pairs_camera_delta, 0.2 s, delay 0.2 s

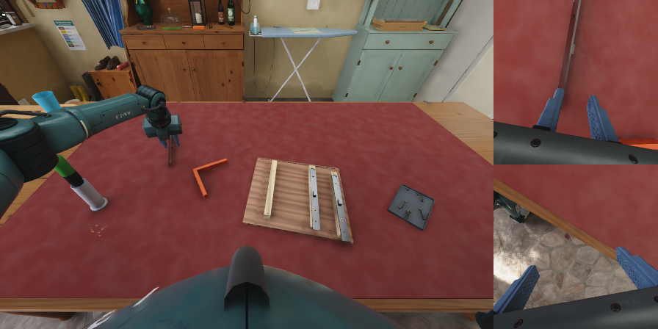R 490 265 349, 2 70 72, 72 -51 48, 110. L -280 -79 708, -8 49 87, 97 -15 17, 34. Base. Head 0 45. Camera 524, 0 -71 -71

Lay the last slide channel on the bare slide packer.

R: position x=+1 y=-1 z=+0 rotation rx=+0.1 ry=-0.1 rz=+0.0 | L: position x=-24 y=+8 z=+31 rotation rx=+1.7 ry=-1.0 rz=-1.1 | base forward=+0 left=+0 turn_left=+0.0 | head pan=+0.1 tilt=+0.0
